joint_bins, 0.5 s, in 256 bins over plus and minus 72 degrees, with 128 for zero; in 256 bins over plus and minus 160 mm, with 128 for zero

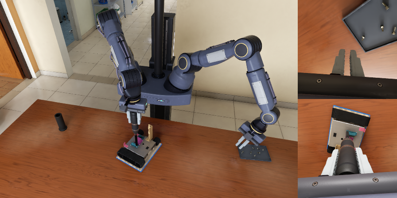R joints -33 45 -6 80 -15 65 36, 493 5 242, 0 0 -100, 0 -100 0, 32. L joints 45 41 -11 85 13 53 -96, 362 505 58, 6 -35 -94, 57 78 -25, 9. Torso joints 535. Base. Camera 1143 244 915, -76 -20 -62, -24 97 -1

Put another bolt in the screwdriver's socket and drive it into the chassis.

128 128 128 128 128 128 128 0 139 135 136 110 108 129 65 22 128 128 128 128
